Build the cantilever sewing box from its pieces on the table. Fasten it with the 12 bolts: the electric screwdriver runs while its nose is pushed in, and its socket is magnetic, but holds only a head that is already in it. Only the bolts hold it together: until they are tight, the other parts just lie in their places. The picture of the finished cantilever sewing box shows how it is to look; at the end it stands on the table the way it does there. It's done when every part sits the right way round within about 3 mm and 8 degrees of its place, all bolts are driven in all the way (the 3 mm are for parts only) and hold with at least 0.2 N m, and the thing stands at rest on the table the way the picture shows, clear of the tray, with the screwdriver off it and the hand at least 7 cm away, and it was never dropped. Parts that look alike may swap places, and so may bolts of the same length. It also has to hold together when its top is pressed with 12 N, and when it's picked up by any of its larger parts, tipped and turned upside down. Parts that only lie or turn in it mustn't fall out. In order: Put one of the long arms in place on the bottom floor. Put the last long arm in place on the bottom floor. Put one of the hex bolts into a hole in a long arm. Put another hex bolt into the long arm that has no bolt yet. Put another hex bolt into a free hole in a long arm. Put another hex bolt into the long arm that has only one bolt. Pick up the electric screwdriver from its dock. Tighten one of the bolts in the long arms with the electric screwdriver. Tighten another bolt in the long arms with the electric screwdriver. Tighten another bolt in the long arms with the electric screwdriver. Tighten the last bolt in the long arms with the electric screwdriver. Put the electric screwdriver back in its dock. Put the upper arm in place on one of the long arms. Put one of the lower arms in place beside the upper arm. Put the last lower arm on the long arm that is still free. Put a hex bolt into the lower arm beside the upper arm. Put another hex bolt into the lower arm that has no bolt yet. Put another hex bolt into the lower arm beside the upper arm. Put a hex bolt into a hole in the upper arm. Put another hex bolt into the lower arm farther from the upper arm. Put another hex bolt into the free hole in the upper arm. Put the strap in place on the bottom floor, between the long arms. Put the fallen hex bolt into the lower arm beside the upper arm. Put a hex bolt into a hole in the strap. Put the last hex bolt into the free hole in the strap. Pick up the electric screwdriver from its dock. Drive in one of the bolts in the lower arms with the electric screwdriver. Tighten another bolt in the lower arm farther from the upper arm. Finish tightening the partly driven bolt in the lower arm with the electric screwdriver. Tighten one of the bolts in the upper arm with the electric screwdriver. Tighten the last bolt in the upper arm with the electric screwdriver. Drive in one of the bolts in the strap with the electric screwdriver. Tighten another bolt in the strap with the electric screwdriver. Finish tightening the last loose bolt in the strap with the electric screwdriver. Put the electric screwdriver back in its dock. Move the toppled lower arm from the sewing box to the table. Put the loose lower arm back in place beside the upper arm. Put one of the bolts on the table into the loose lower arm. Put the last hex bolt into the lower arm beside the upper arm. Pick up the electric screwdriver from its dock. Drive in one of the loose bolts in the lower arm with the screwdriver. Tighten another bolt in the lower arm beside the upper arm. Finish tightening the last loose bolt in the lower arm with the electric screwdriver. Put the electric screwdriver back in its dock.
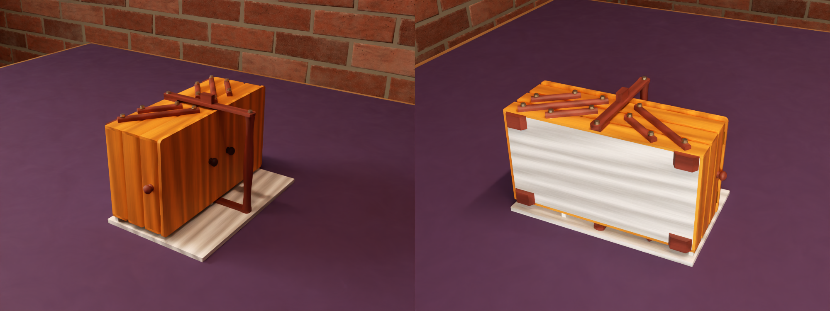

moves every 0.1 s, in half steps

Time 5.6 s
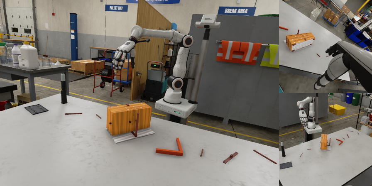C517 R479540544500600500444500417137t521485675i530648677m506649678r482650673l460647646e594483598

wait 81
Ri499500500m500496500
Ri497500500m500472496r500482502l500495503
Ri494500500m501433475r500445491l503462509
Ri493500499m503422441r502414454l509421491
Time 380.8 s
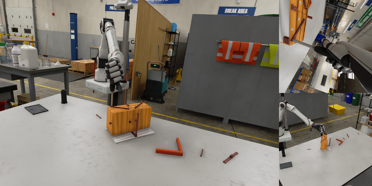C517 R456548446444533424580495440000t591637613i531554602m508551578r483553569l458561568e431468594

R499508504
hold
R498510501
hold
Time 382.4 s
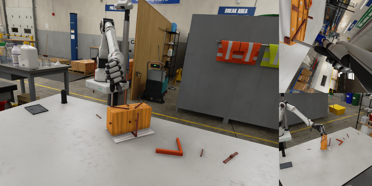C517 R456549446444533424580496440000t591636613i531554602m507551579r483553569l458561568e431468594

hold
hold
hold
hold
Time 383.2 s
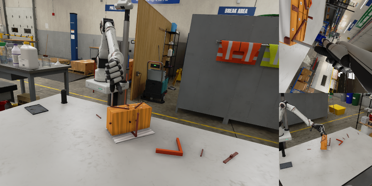C517 R456549446444533424580495440000t591637613i531554601m507551578r483553569l458561568e431468594

R500496506
R502492507
R501496504
hold
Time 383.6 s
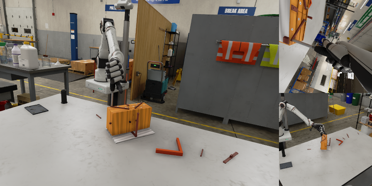C517 R456547446444532424580496440000t591637613i531554601m507551578r483553569l458561568e431468595

hold
hold
hold
R499492502
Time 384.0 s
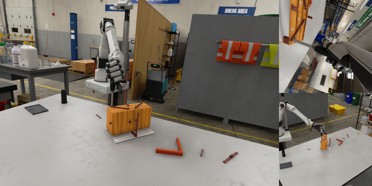C517 R456547446444531423580496440000t591637613i531554601m507551578r483553569l458561568e431468595

R499476502
R500468500
R499476502
hold
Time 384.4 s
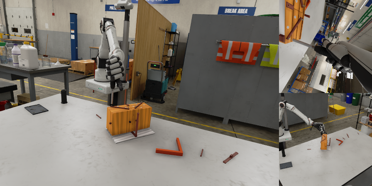C517 R457543446444531423580496440000t591637613i531554601m508551578r483553569l458561568e431467596

hold
hold
hold
hold
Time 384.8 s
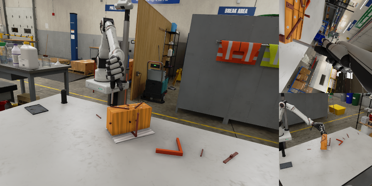C517 R457543446444530423580496440000t591637613i531554601m508551578r483553569l458561568e431467596

hold
hold
hold
hold
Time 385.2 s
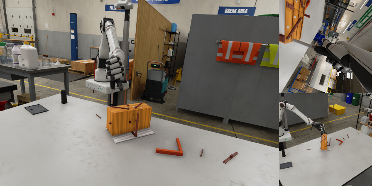C517 R457543446444530423580496440000t591637613i531554601m508551578r483553569l458561568e431467596

hold
hold
hold
hold
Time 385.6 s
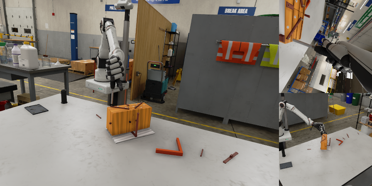C517 R457543446444530423580496440000t591637613i531554601m508551578r483553569l458561568e431467596

hold
hold
hold
R499496502501500498500
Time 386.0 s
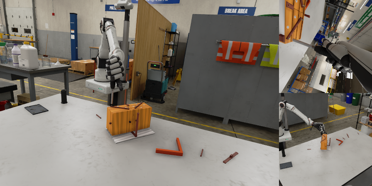C517 R457543446444530423580496440000t591637613i531554601m508551578r483553569l458561568e431467596

hold
hold
hold
hold
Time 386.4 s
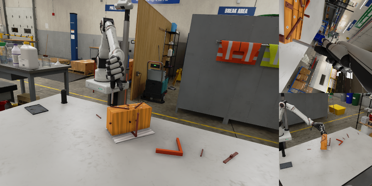C517 R457543446444530423580495440000t591637613i531554601m508551578r483553569l458561568e431467596

hold
hold
hold
hold
